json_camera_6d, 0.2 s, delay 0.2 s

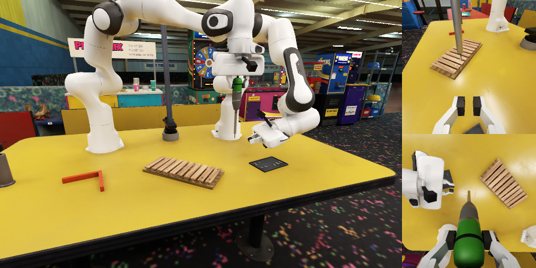R 138 -187 755, 0 95 31, -95 9 -29, 36. L 214 25 841, -94 34 5, -6 -30 95, 12. Camera 401, 1 -95 -30
{"right": {"position": [0.138, -0.187, 0.755], "rotation": [0.306, 0.298, -0.904, -0.952, 0.093, -0.292], "gripper": 0.036}, "left": {"position": [0.214, 0.025, 0.841], "rotation": [-0.335, -0.891, -0.305, -0.063, -0.302, 0.951], "gripper": 0.012}}

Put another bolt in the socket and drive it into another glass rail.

{"right": {"position": [0.080, -0.153, 0.730], "rotation": [0.305, 0.299, -0.904, -0.952, 0.092, -0.291], "gripper": 0.000}, "left": {"position": [0.240, 0.038, 0.845], "rotation": [-0.615, -0.787, -0.048, 0.294, -0.285, 0.912], "gripper": 0.012}}
